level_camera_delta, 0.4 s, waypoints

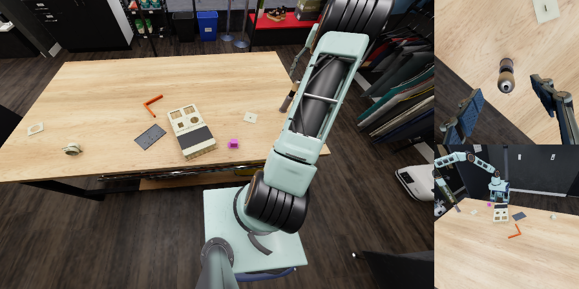R 402 425 629, 0 100 -1, -91 0 41, 80. Base. Camera 1428, 0 87 50, 100 0 0

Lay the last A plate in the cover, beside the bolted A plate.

R416509476500484500500 B500500500
